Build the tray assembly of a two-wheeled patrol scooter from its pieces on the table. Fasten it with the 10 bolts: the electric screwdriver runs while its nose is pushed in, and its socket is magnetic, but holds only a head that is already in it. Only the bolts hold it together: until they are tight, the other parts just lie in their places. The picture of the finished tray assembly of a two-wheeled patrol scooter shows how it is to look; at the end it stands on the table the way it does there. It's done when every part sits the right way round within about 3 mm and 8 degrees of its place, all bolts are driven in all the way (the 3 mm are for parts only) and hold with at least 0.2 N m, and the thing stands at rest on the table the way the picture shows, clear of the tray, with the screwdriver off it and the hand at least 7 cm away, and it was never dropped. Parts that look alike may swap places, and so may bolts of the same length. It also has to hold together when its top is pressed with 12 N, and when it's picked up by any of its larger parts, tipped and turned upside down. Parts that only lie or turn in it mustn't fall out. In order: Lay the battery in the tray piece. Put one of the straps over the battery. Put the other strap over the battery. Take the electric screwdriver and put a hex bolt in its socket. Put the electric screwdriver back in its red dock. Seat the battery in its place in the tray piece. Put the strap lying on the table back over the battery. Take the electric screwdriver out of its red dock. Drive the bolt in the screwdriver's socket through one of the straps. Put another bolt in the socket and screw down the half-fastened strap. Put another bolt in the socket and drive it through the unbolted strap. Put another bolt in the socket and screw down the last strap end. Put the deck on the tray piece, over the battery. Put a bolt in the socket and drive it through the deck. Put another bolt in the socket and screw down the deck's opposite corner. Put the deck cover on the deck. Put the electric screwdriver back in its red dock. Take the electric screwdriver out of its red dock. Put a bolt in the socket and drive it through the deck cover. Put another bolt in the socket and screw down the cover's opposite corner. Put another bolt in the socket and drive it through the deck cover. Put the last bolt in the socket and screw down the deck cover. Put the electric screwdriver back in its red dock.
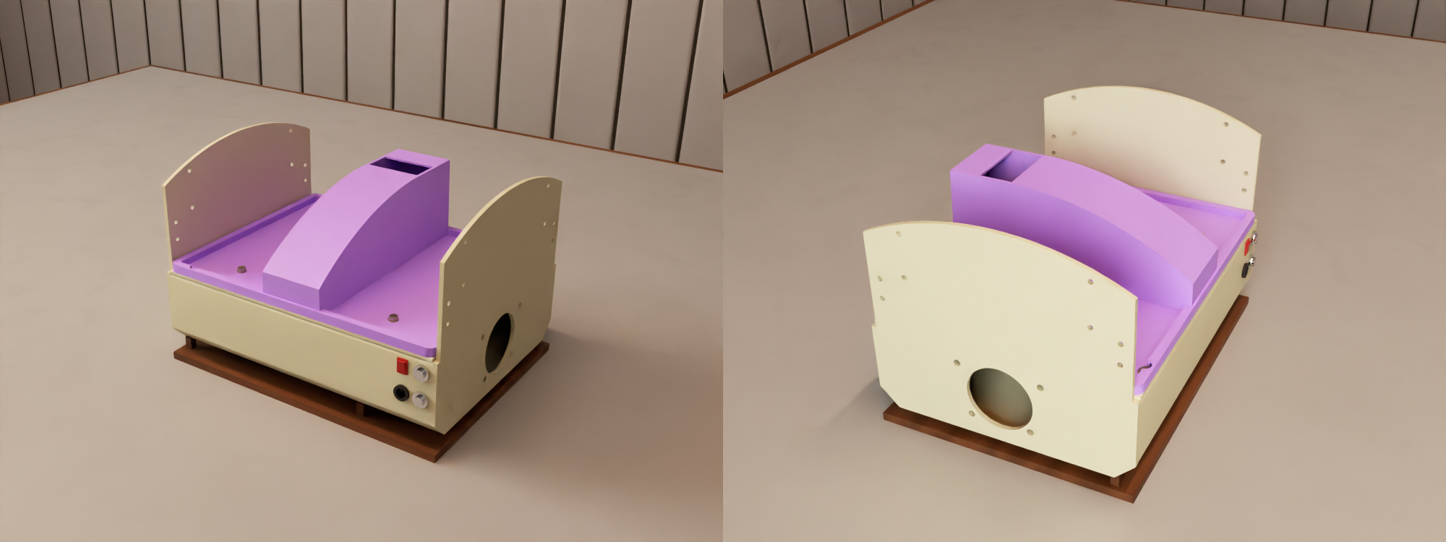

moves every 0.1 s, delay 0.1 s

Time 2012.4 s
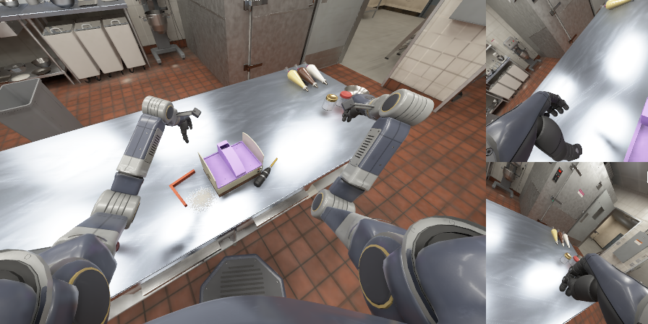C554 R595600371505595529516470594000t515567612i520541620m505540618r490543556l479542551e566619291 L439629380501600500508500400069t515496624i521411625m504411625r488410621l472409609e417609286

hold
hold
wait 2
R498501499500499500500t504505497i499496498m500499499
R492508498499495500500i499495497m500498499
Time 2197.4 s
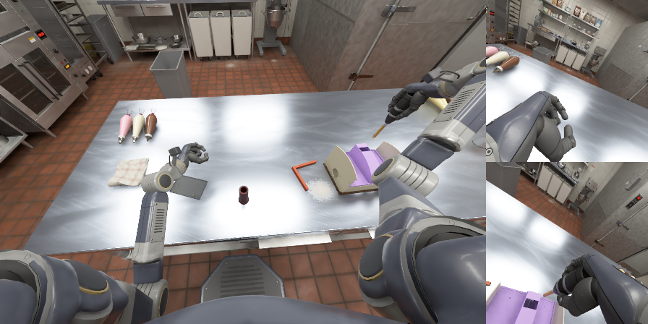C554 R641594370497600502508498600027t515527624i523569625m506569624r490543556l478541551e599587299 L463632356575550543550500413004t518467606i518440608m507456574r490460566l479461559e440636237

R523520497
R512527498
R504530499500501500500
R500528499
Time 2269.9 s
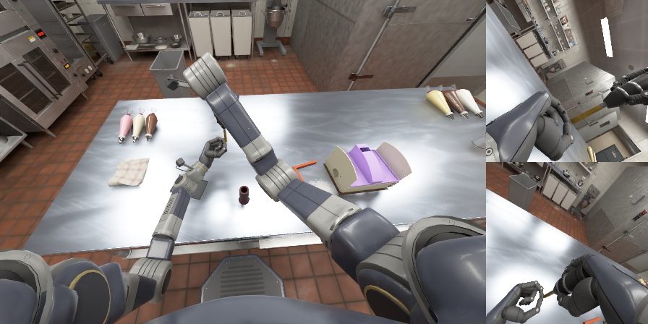C554 R483594363499600505518495598027t516527624i523569625m506569624r490543556l478541551e524599304 L484627365593475527527500404000t518461606i519449608m507455565r490458557l478459552e440635249

L501505500
L500507499
L500506499
hold
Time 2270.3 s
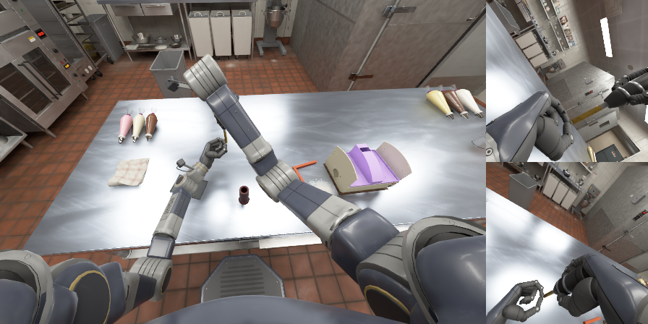C554 R483595363499600505518496598027t516527624i523569625m506569624r490543556l478541551e524600304 L484629365593475527527500404000t518461606i519449608m507455565r490458557l478459552e440635249

hold
hold
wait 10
Lt502496498
L500499499
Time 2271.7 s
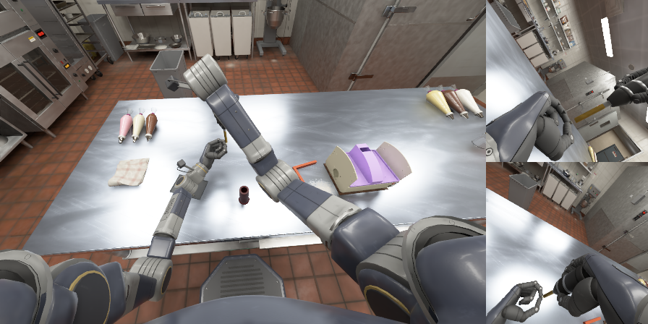C554 R483595363499600505518496598027t516527624i523569625m506569624r490543556l478541551e524600304 L484630365593476527527500404000t518461606i519449608m507455565r490458557l478459552e440635249

L499498498
Rt504529489 L499497498500500501500i501503498
L500496499
Rt503529489 L501497499
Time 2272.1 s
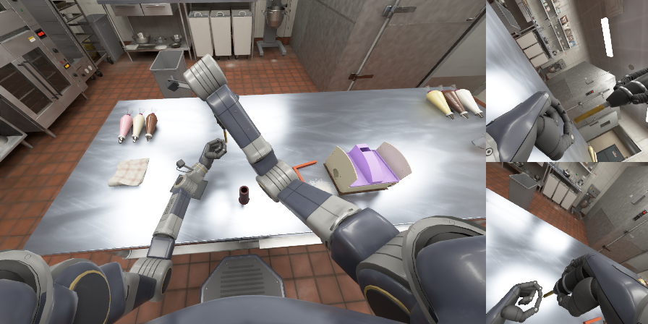C554 R483595363499600505518496598027t516527624i523569625m506569624r490543556l478541551e524600304 L484629365593476527527500404000t519461606i519449608m507455565r490458557l478459552e440635249

L501498499
Lt500496498
hold
hold
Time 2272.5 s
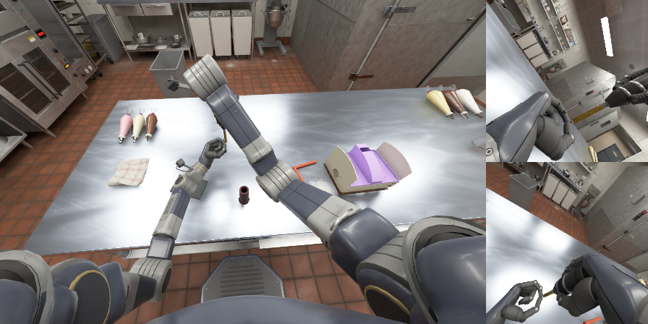C554 R483595363499600505518496598027t517527624i523569625m506569624r490543556l478541551e524600304 L484629365593476527527500404000t519461606i520449608m507455565r490458557l478459552e440635249

hold
Rt502529489 Lt500496497
Lt501492495i501507496
Lt501487492i502511493
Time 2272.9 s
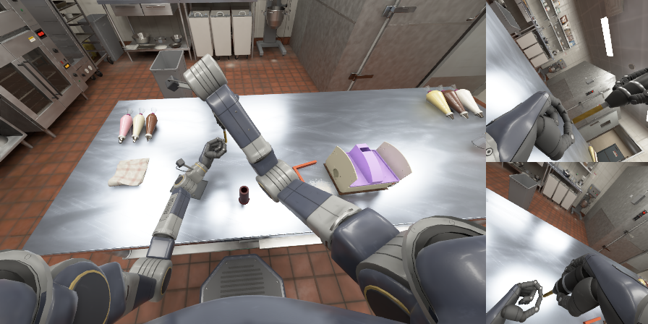C554 R483595363499600505518496598027t517527624i523569625m506569624r490543556l478541551e524600304 L484629365593476527527500404000t519461606i520449608m507455565r490458557l478459552e440635249

Lt501486491i502512492m500500499l500500499
Li502513492r500499499
Ll500499499
Rt501529489 Li503512492m500499499r500499499
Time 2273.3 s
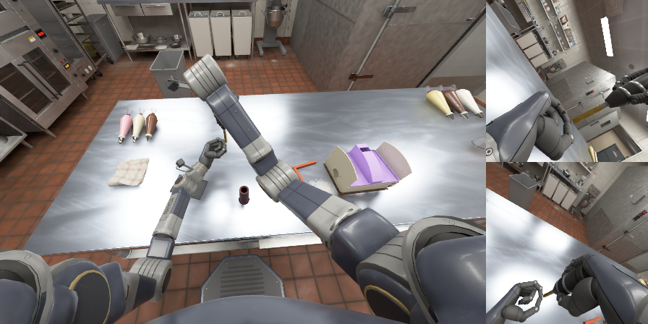C554 R483595363499600505518496598027t517527624i523569625m506569624r490543556l478541551e524600304 L484629365593476527527500404000t518461606i519449608m507455564r490457557l478459551e440635249

Lt502485490
hold
hold
Rt503529489
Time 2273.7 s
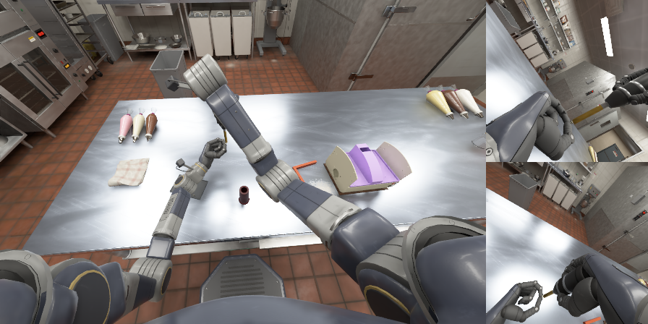C554 R483595363499600505518496598027t516527624i523569625m506569624r490543556l478541551e524600304 L484629365593476527527500404000t518461606i519449608m507454563r490457556l478458551e440635249

hold
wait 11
L501499499
L502499499500500499500
L502498499
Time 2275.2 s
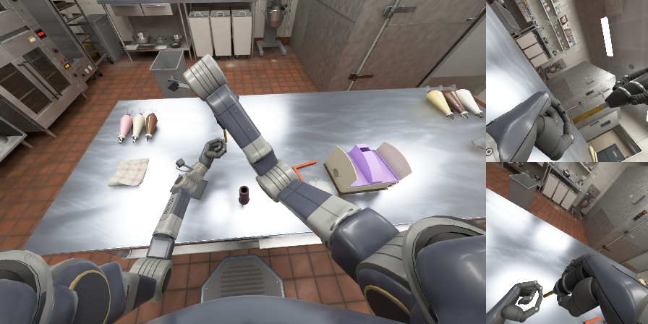C554 R483595363499600505518496598027t516527624i523569625m506569624r490543556l478541551e524600304 L484629365593476527527500404000t518461606i519449608m507454563r490457556l478458551e440635249

L501496499
L500495499
Rm499486495 L499494499
L500493499
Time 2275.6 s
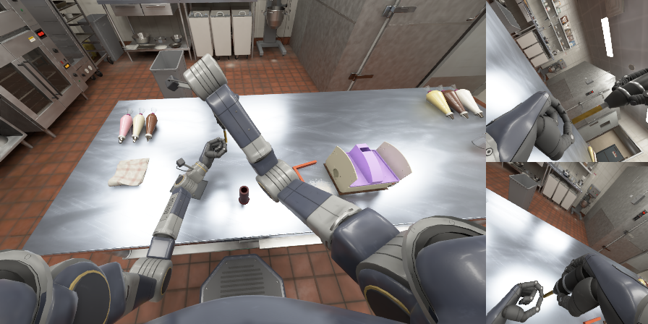C554 R482595363499600505518495598027t516527624i523569625m506569624r490543556l478541551e524600304 L484628365593476527527499404000t518461606i519449608m507454563r490457556l478458551e440635249

L501493499
Ri499485496 L501493499
L501492499
L501492499
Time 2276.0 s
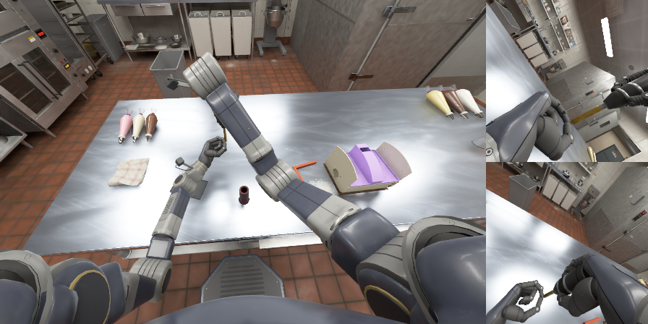C554 R482594364499600505518495598027t516527623i524569625m505569624r490543556l478541551e524599304 L484626365593476527527499404000t517461606i519449608m507454563r490457556l478458551e440635249

L501492499
L501493499
L501495498
hold
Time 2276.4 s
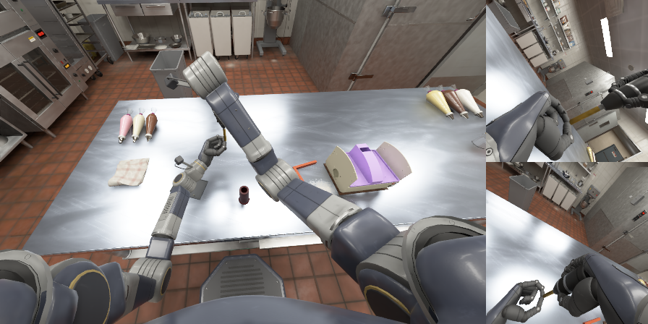C554 R482594364499600505518495598027t515527623i524569625m505569624r490543556l478541551e524599304 L484625365593475527527499404000t517461606i519449608m507454563r490457556l478458551e440635249

hold
L501499499
L501501499
L501503499
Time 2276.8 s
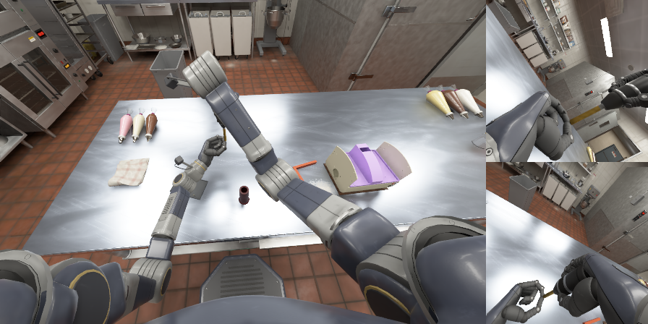C554 R482594363499600505518495598027t515527623i524569625m505569624r490543556l478541551e524599304 L484625365593475527527500404000t518461606i519449608m507455563r490457556l478458551e440635249

L501503499
Rt505528489 L501501499
hold
Ri497485495
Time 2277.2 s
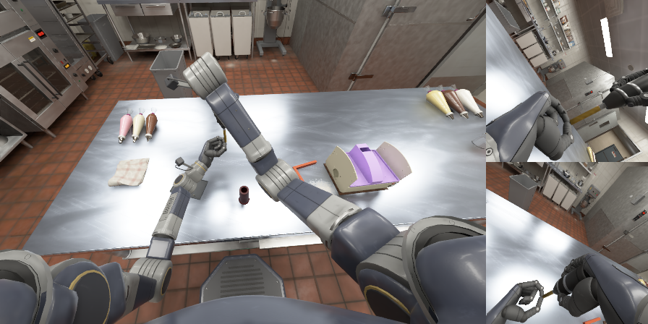C554 R482594363499600505518495598027t516527623i524569625m505569624r490543556l478541551e524599304 L484626365593475527527500404000t518461606i519449608m507455563r490457556l478458551e440635249

hold
hold
Rt502528490
L501499499t503488492i502510493
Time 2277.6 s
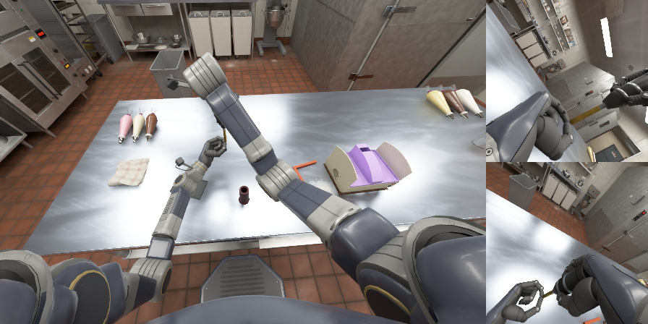C554 R482594363499600505518495598027t517527623i523570625m505569624r490543556l478541551e524599304 L484626365593475527527500404000t518461606i519449608m507455563r490457556l478458551e440635249

L501500499t503490494i502508495r500500499
L501501499t502492495i501506496
Lt502494496i501505497
Rt501528490 Lt502495497i501504498
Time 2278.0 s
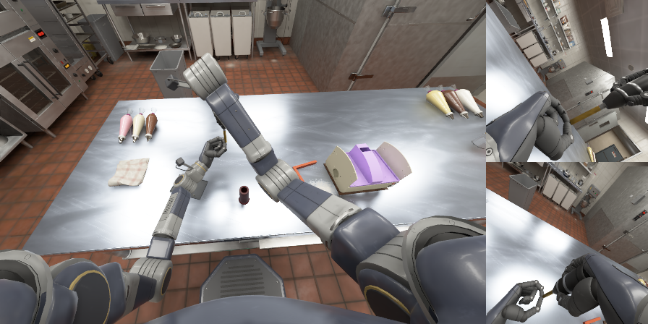C554 R483595363499600505518496598027t517527624i523570625m505569624r490543556l478541551e524600304 L484627365593475527527500404000t518461606i519449608m507455563r490457556l478458551e440635249

Lt502496497i501503498
L501500499m500501501r500500501
L501502499t501497498r500501501l501501501
L500504499m500501502r500501502
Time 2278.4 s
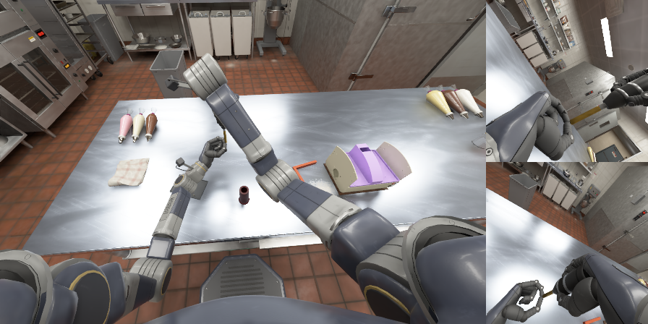C554 R483595363499600505518496598027t516527624i523569625m505569624r490543556l478541551e524600304 L484627365593475527527500404000t518461606i520449608m507455563r490457556l478458551e440635249

Rt502529489m501486494 L500506499i500502499l501501502
L500507498m500500502r500501502
L500508498m500500502
R501497498501500500500 L501506498t499498500l500500501
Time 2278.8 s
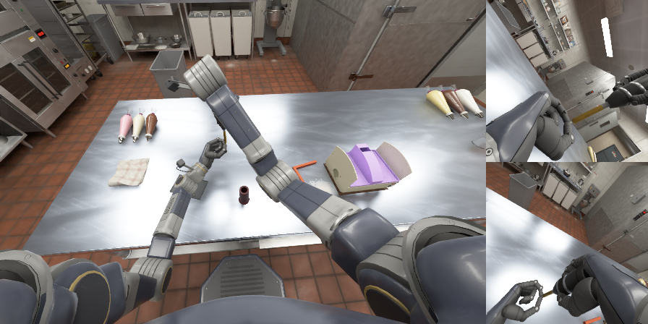C554 R483595363499600505518496598027t516527624i523569625m506569624r490543556l478541551e524600304 L484630365593475527527500404000t519460606i519449608m507456566r490458559l479459553e440635249

L501503499t499499500i500502499r500500501
Lm500500501
Rt501529489 L501498499t500498499l500500501
hold
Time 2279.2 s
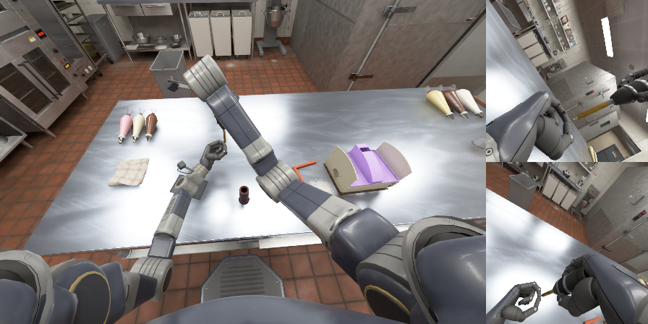C554 R483595363499600505518495598027t516527624i523569625m506569624r490543556l478541551e525600303 L484632365593475527527500404000t518460606i519450607m507456567r490458560l478459554e441635249

Ri499486496
hold
Rt503529489i498486496
hold
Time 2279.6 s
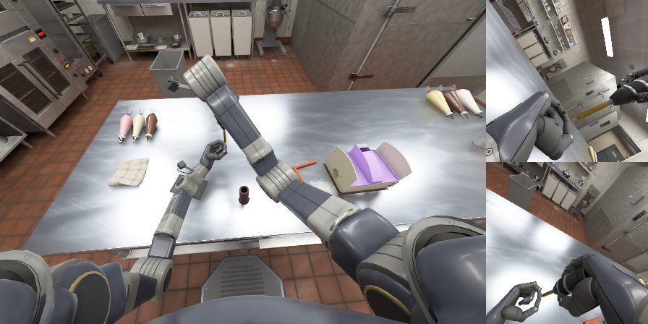C554 R483595363499600505518495598027t515527624i524569625m506569624r490543556l478541551e525600303 L484631365593476527527500404000t518460606i519450607m507456567r490458560l478459554e441635249

hold
hold
Rt504529489 L501500500
Lm500500501
L501499499501500500500
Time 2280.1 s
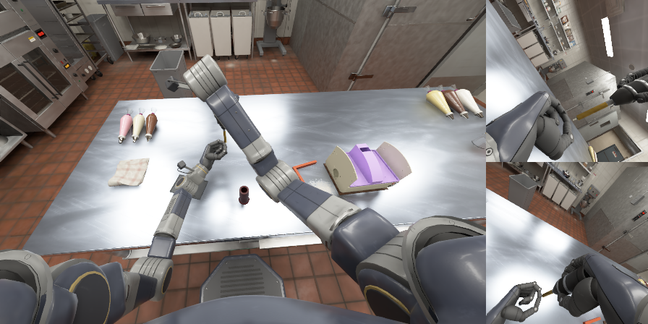C554 R483595363499600505518495598027t515527624i523569625m506569624r490543556l478541551e525600304 L484632365593475527527500404000t518460606i519450607m507456567r490458560l478459554e440635250

Lr500500501
hold
hold
hold
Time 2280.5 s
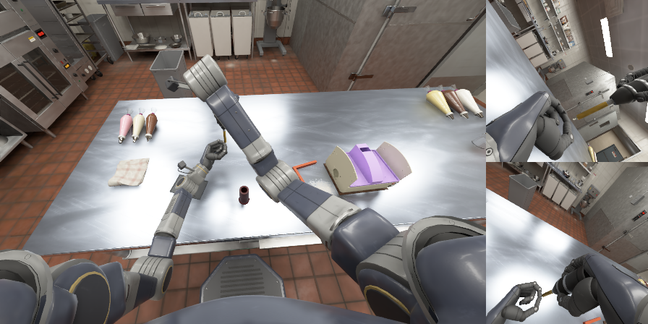C554 R483595363499600505518495598027t516527624i523569625m506569624r490543556l478541551e524600303 L484632365593475526527500404000t518460606i519450607m507456568r490458561l478459555e441635250

hold
hold
hold
hold
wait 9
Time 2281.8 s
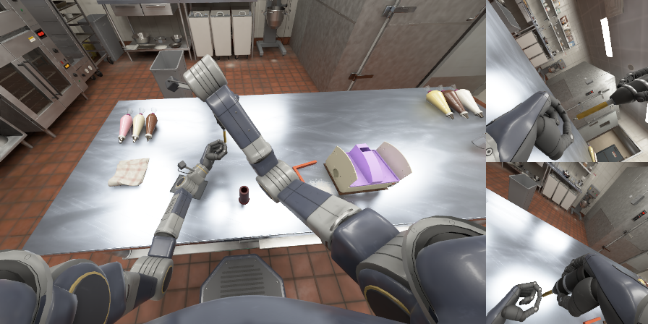C554 R483595363499600505518495598027t516527624i523569625m506569624r490543556l478541551e524600303 L484632365593475527527500404000t518460606i519450607m507456568r490458561l478459555e441635250

Rt504529489
hold
hold
hold
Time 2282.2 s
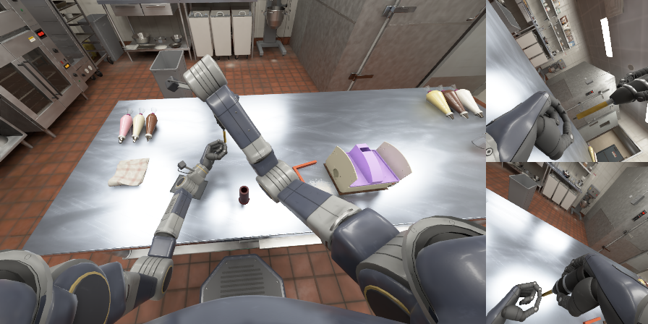C554 R483595363499600505518495598027t517527624i523569625m506569624r490543556l478541551e524600303 L484632365593475527527500404000t518460606i519450607m507456568r490458561l478459555e441635250

Rt502529489
hold
hold
hold
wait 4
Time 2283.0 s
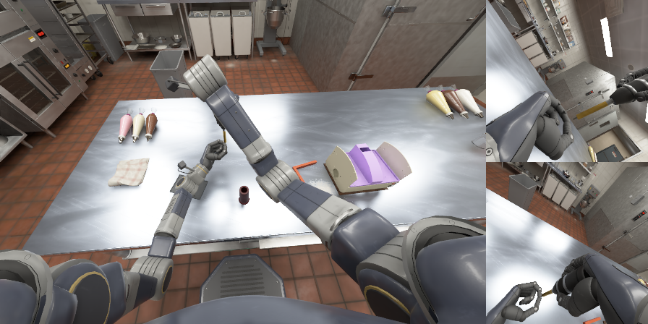C554 R483595363499600505518495598027t517527624i523569625m506569624r490543556l478541551e525600303 L484632365593475527527500404000t518460606i519450607m507456568r490458561l478459555e441635250

hold
hold
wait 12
R503498499 L499500499500501501500
R512498502t501529489 L494502497498504508500
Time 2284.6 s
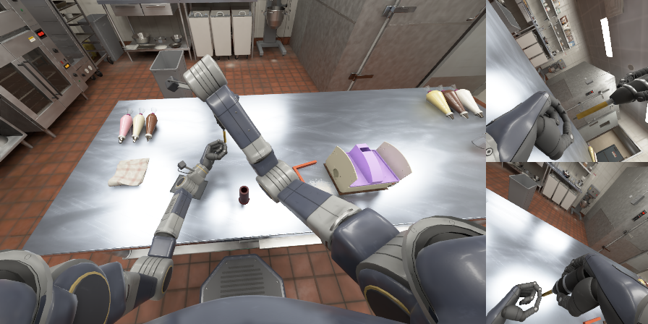C554 R483595363499600505518495598027t517527624i523569625m506569624r490543556l478541551e525600304 L484632365594476526527500404000t518460606i519450607m507456568r490458561l478459555e440635250

R523497506 L487504495496507516500
R533497510500501500500 L480505492496511525500
R541497512t503529489 L475507490496514532500
R544497513499501500500 L473510490496514535500
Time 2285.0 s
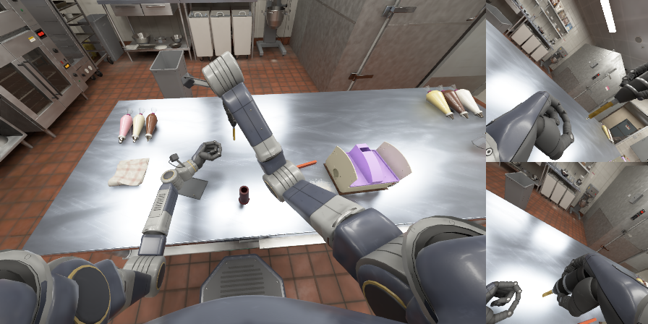C554 R496594368499600505519495598027t515527624i523569625m506569624r490543556l478541551e532602305 L476636362599512511511501401000t518460606i519450607m507456568r490458561l478459555e433633252

R544497513 L474511491498515536500
R545497511 L475510491500516535500e467484522
R547498508500501499500 L477510491503518534500
R548498506 L477511490505521531500
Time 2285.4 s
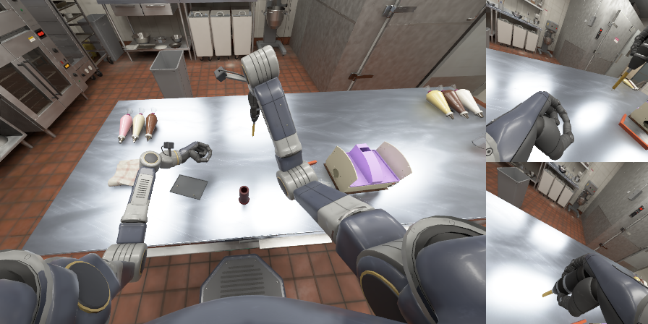C554 R517594373500600504520496598027t516527624i523569625m506569624r490543556l478541551e542604306 L464643357579561490486501401000t518460606i519450607m507456568r490458561l478459555e420627259

R547498505500501500500 L477512490506525528500
R548497504 L476512490508529523500
R548497502500501500500 L476512490509531519500
R547497500 L477511490509533515500t500499499i500500499m500500502r500501501l500501501
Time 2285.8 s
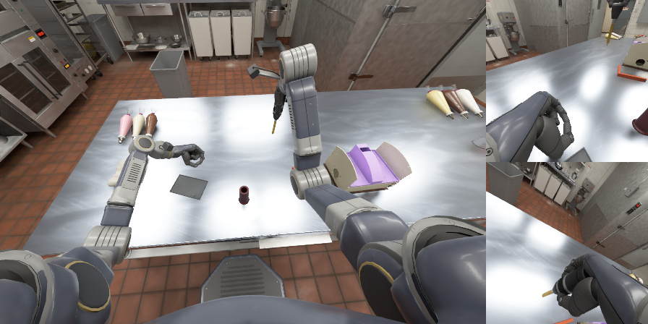C554 R538594376500600504521496598027t516527624i523569625m506569624r490543556l478541551e551606306 L451650352543586473447500415000t518460606i519450607m507456568r490458561l478459555e411619268

R546498498500501499500 L480511489508535511500t500501500i500496500r500501503l501502503e489476524
R547498498 L482511489508537508500t500502500i499494500m499500502r500501505l500501504
R547497498500501500500 L481511490507537506500t500504501i499494501m499500502l500500504
R546497497 L481512489507537504500t500505501i499494501m500500502l500500502
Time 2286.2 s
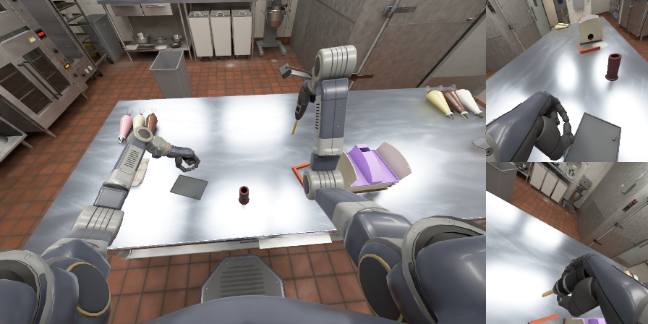C554 R559594376500600504523496597027t516527624i523569625m506569624r490543556l478541551e560607305 L441656347513594468410498456000t518462606i519444607m506456571r490460565l478461559e408609279

R545497496500501500500 L481513488507537503500m500500502
R545497492e523498497 L480512488508537502500m500500502
R546497489 L479511489508536501500t500501500m500500502
R546497488499501499500 L482509491507530500500
